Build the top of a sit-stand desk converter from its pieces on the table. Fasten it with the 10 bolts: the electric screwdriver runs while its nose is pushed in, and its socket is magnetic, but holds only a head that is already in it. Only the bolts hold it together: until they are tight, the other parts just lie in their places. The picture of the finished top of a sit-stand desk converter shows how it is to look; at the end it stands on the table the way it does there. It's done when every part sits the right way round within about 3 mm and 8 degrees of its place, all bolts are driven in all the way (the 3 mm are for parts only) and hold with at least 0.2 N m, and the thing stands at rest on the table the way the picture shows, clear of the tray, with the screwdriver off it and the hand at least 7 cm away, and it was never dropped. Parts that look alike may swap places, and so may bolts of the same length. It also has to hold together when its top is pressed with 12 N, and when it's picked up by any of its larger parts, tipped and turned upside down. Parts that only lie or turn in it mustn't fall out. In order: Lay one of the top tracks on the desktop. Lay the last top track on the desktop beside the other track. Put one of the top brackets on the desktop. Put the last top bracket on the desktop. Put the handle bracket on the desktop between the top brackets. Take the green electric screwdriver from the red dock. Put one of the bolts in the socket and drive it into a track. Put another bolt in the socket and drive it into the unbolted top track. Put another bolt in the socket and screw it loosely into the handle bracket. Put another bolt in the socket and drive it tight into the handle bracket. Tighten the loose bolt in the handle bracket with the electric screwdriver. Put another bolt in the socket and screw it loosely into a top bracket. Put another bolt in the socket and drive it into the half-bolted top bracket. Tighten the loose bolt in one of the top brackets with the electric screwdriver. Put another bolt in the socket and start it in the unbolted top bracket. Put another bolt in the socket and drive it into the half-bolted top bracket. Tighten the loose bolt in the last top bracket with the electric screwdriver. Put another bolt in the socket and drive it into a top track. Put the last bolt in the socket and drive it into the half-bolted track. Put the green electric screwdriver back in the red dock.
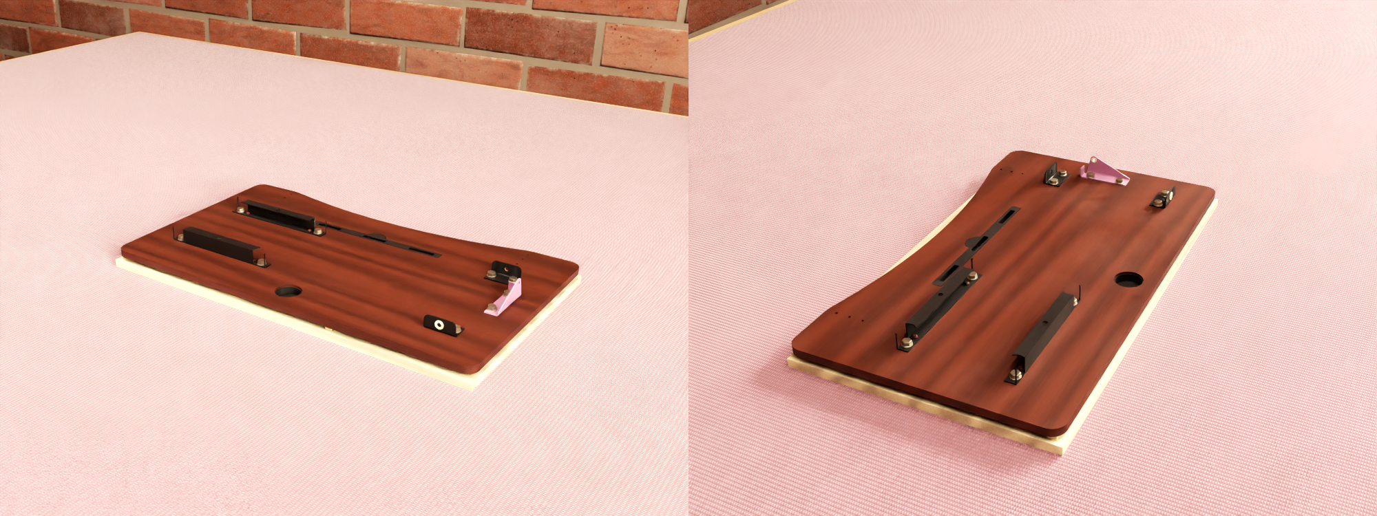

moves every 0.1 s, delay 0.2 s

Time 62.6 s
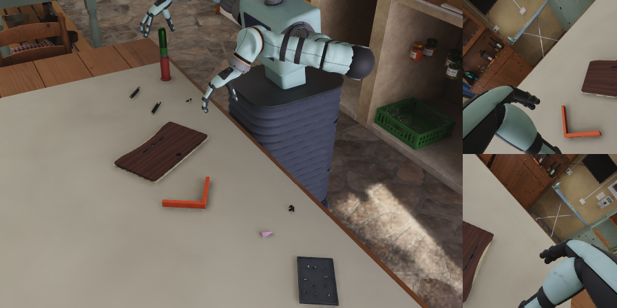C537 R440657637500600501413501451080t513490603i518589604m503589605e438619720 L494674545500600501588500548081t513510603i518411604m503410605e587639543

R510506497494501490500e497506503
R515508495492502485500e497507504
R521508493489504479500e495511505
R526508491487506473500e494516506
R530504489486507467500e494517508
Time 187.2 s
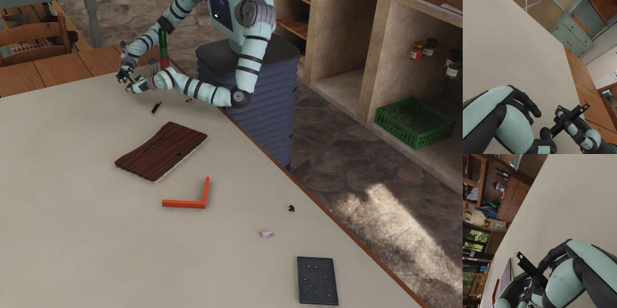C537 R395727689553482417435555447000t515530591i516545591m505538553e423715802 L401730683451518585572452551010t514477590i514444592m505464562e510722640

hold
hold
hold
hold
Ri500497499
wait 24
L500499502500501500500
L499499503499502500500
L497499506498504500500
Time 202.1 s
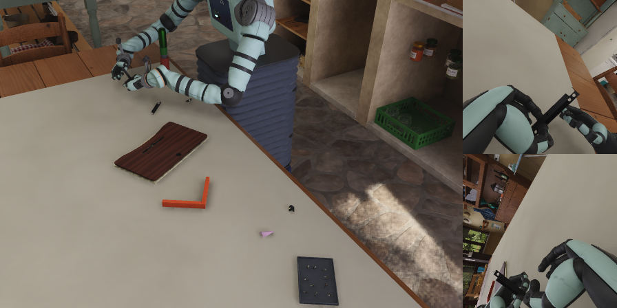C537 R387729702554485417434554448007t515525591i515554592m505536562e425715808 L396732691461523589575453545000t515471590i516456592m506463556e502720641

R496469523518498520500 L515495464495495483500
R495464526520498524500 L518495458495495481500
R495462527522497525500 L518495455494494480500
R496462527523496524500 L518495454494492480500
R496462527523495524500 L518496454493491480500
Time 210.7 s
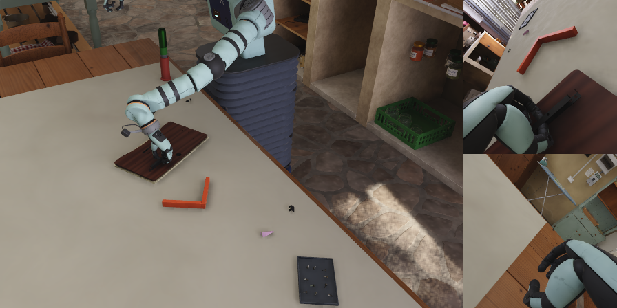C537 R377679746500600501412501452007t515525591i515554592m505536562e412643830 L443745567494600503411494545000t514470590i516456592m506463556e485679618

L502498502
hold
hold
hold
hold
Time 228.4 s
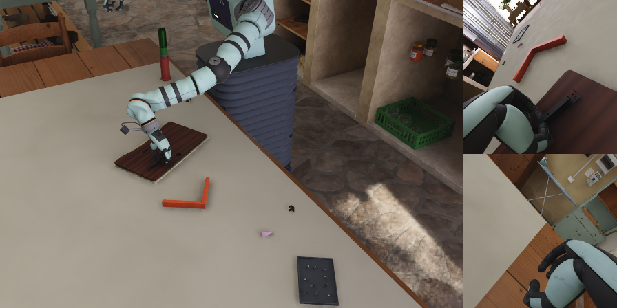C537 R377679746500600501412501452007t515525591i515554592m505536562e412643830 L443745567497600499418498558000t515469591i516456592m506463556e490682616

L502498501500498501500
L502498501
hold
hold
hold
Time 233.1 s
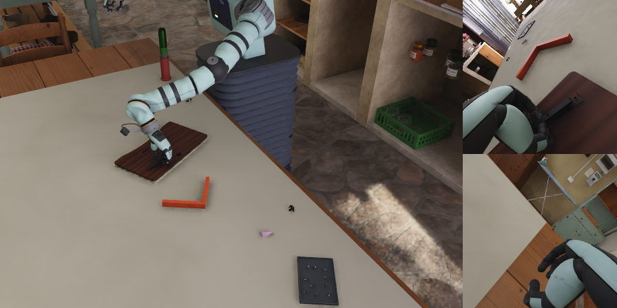C537 R377679746500600501412501452007t515525591i515554592m505536562e412643830 L443745567499600497414500551000t514469591i516456592m506463556e486682618

hold
L503498502499500500500
L503498502
hold
hold
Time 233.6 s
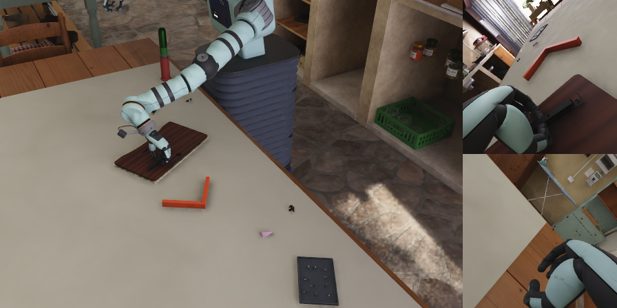C537 R377679746500600501412501452007t515525591i515554592m505536562e412643830 L443745567505599490411509545000t514469591i516456592m506463556e480682623

hold
hold
hold
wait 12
L501497501499499500500
L500496501497496501500e491506511
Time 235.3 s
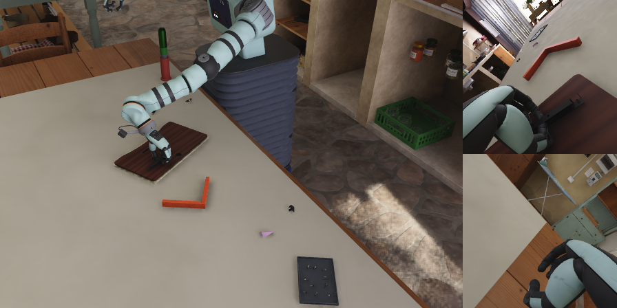C537 R377679746500600501412501452007t515525591i515554592m505536562e412643830 L443745567505599490411509545000t514469591i516456592m506463556e480682622

L502497502495494501500e491512514
L505500503497495499500
hold
L503498502499500500500
hold
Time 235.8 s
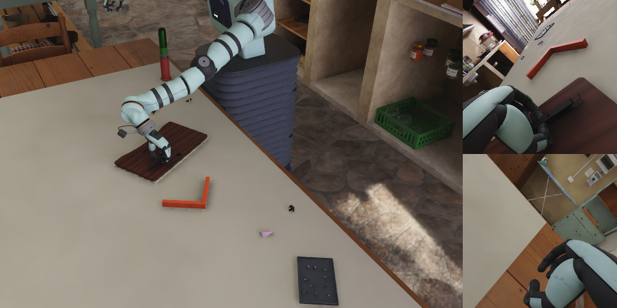C537 R377679746500600501412501452007t515525591i515554592m505536562e412643830 L443745567506599486408511538000t514469591i516456591m506463556e477684627

hold
hold
hold
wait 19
L502498502502499501500
L502497502504498502500
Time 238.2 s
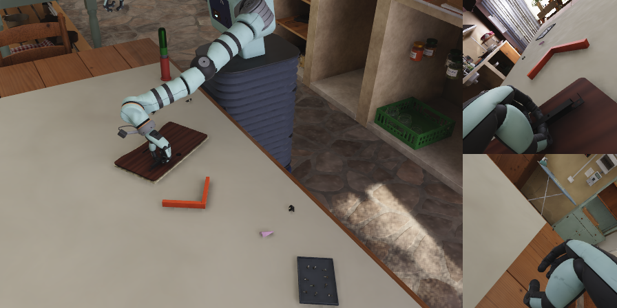C537 R377679746500600501412501452007t515525591i515554592m505536562e412643830 L443745567506599485408511538000t514469591i516456591m506463556e478685626

L502498503504499502500
L502498502503500500500e484489510
L504497501e481486513
hold
hold
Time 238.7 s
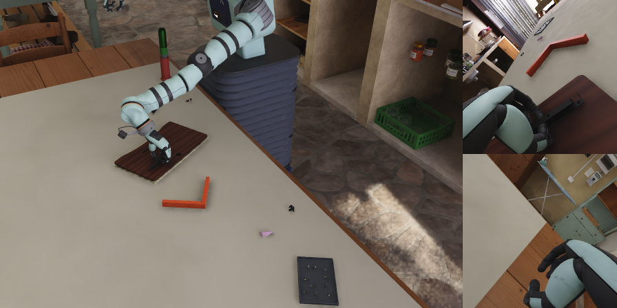C537 R377679746500600501412501452007t515525591i515554592m505536562e412643830 L443745567504600491408507537000t514469591i516456591m506463556e473681629

hold
hold
hold
hold
hold
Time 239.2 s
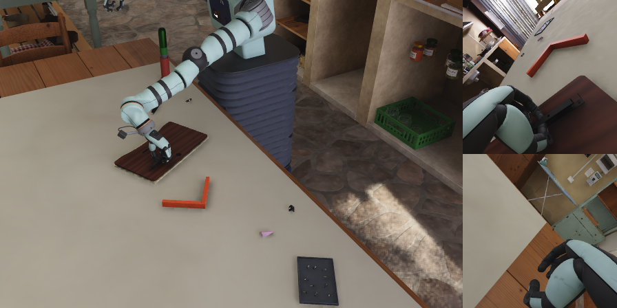C537 R377679746500600501412501452007t515525591i515554592m505536562e412643830 L443744567505599491408508537000t514468591i516456591m506463556e471679630

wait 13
Lt501499499i500501499m500500501
Lt500504500i499495500m500501503
Lt500509501i498488500m499500505
Lt500510501i498487501m499500505
Lt500509500i499491500m500501503
Lt500506500m500500501
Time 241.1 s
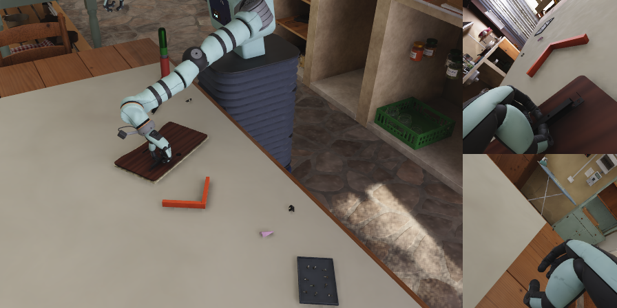C537 R377679746500600501412501452007t515525591i515554592m505536562e412643830 L443744567505599491408508537002t514472591i516451591m506463559e471679630

Lm500500501
Lt500502499
hold
Lt500500499
Lt500499499
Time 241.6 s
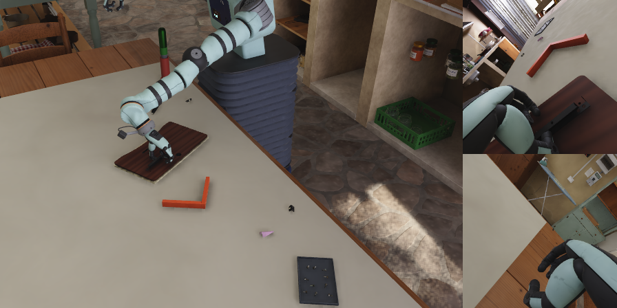C537 R377679746500600501412501452007t515525591i515554592m505536562e412643830 L443744567505599491408508537016t514481591i514442591m505464562e471679630

Lt500499500
Lt500498500
hold
L502497502
hold
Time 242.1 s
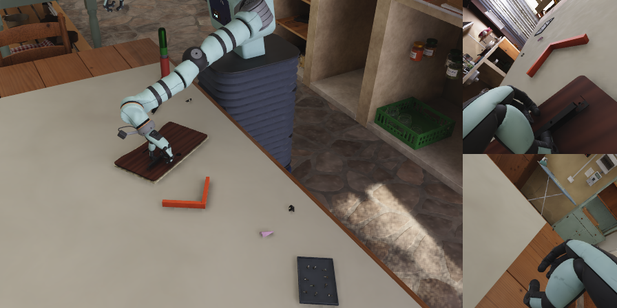C537 R377679746500600501412501452007t515525591i515554592m505536562e412643830 L443744567505599491408508537015t514480590i514442591m505463563e471679630

L501496502
L501495503t500499501e504503497
L501490503e513509490
L501485503
L501482503e512512494
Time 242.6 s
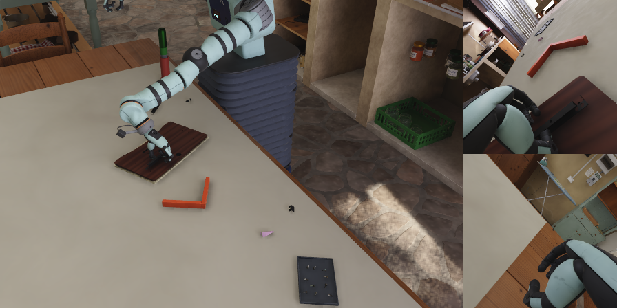C537 R377679746500600501412501452007t515525591i515554592m505536562e412643830 L442744567505599491408508538014t514479590i514442591m505463563e472680630

L502481502
L503484502
L503488502
L504493502
hold
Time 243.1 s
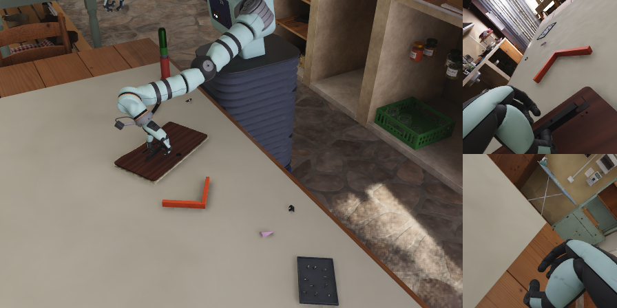C537 R377679746500600501412501452007t515525591i515554592m505536562e412643830 L442735567504600491408507538013t514479591i514442591m505464563e478686626

hold
Lt500500499
hold
hold
Lt500501500
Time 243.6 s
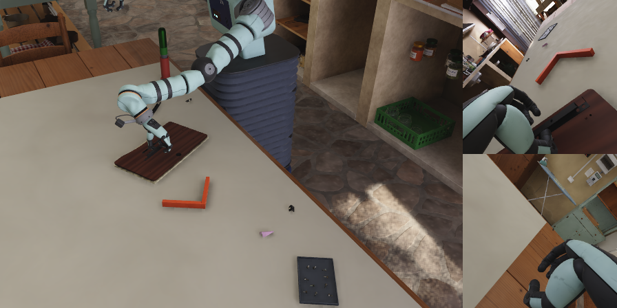C537 R377679746500600501412501452007t515525591i515554592m505536562e412643830 L442734567505599491408508538013t514479591i514442591m505464563e478687627

hold
hold
hold
hold
hold
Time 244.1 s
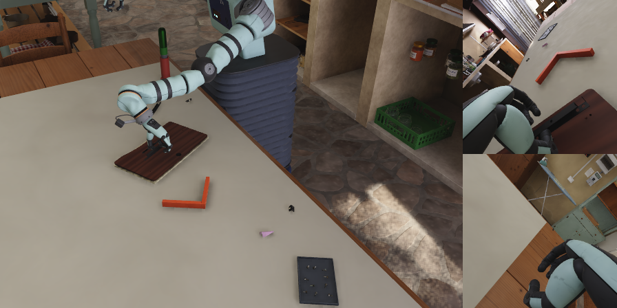C537 R377679746500600501412501452007t515525591i515554592m505536562e412643830 L442734567505599491408508538014t514479590i514442591m505464563e478687627

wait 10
Lt500499500
Lt500499501
hold
hold
hold
hold
Lt500500499
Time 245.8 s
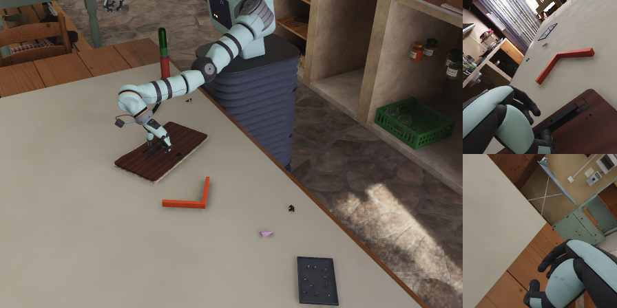C537 R377679746500600501412501452007t515525591i515554592m505536562e412643830 L442734567505599491408508538013t514478591i514442591m505464563e478687627

hold
Lt500501499
hold
hold
hold
hold
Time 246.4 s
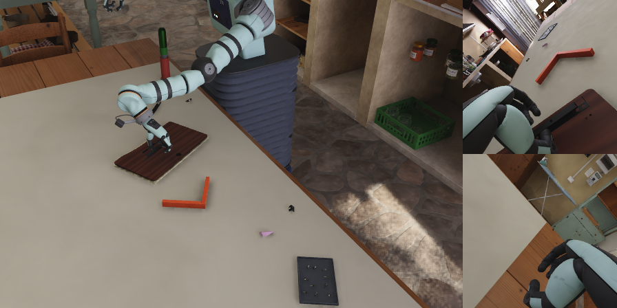C537 R377679746500600501412501452007t515525591i515554592m505536562e412643830 L442734567505599491408508538013t514479590i514442591m505464563e478687627

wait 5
L503500500501501501500t500499500i500501500
L506504499502503501500t500496499i500504499m500500498
L509508497504506502500t501491498i501508497m500500497
L510511496505508502500t501489497i502510496
L509513496505508502500t501493498i501507498m500500497
L508513496504506502500t500505502i499495503m500500502
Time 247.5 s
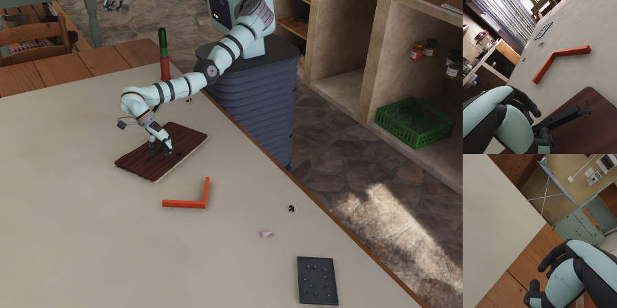C537 R377679746500600501412501452007t515525591i515554592m505536562e412643830 L444736566503600494409505542008t514476589i515446590m505464561e481690626

L506511498t499509503m500500502
L503508500501501501500i499493503m500500503
L502505501t500503501
L502502501i500499500
L502500502
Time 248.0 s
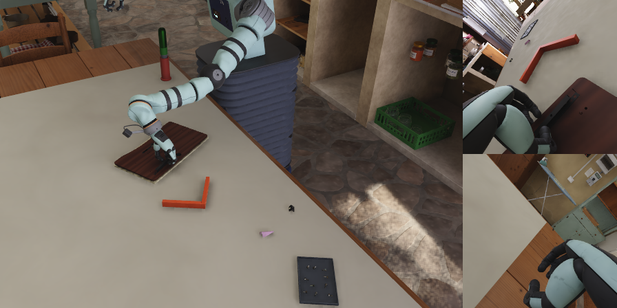C537 R377679746500600501412501452007t515525591i515554592m505536562e412643830 L447744565500600500414500550010t514477590i515445592m505464561e485692624

hold
hold
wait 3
L501500501500501500500
hold
L501499500
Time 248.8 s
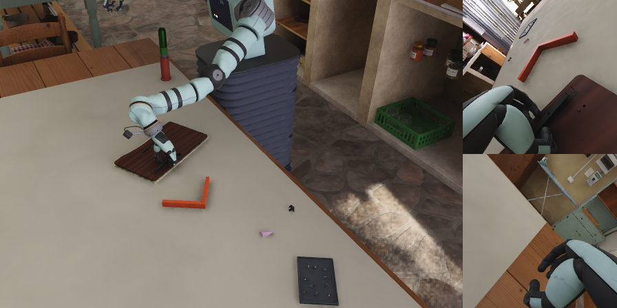C537 R377679746500600501412501452007t515525591i515554592m505536562e412643830 L447745565500600500414500550011t515477591i515444592m505464562e485693624

hold
L502499501
hold
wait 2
Li499500500
hold
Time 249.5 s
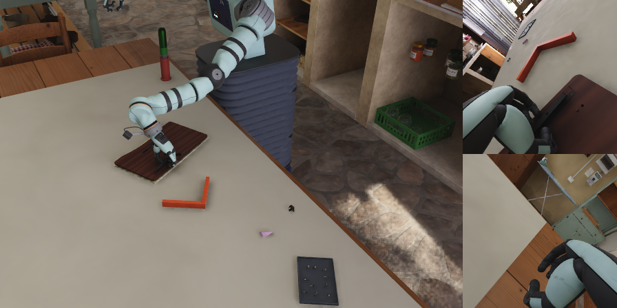C537 R377679746500600501412501452007t515525591i515554592m505536562e412643830 L447745565500600500414500551011t515477591i514444591m505464562e485692624

Lt500498500i500502501
Lt500495500i500505501
hold
L501500502i501505500
Lt500498500i501505500
Li501505500
L501498501t500498499i500505500
